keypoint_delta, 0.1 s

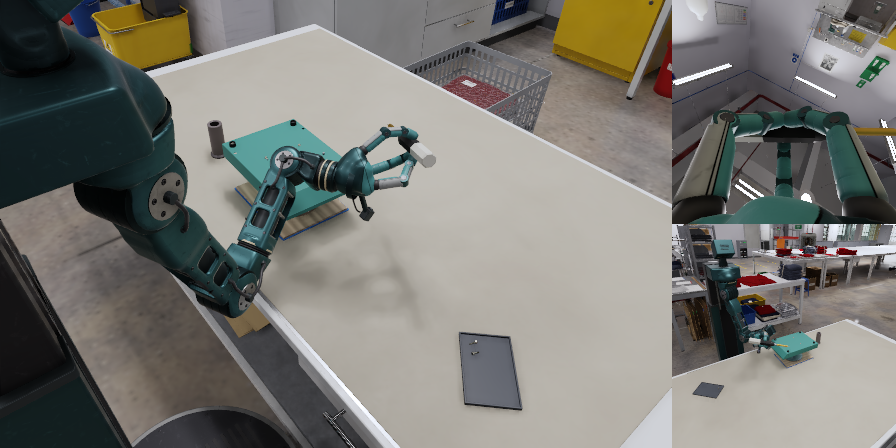R 152 558 825, 94 -22 27, -32 -24 92, 15, tips 0 -8 143, 6 4 144, -29 16 153. Base. Camera 813, 0 67 74, 100 -1 0

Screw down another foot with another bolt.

R488488506491494529499507502t500506497i485492488m541476473 B500500500
